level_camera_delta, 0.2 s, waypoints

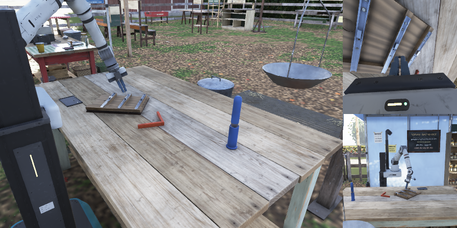R -276 479 1311, 36 93 -6, 86 -31 41, 5. Base. Camera 578, 0 44 90, 100 0 0

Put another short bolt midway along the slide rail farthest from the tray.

R524504497503515509495 B500500500
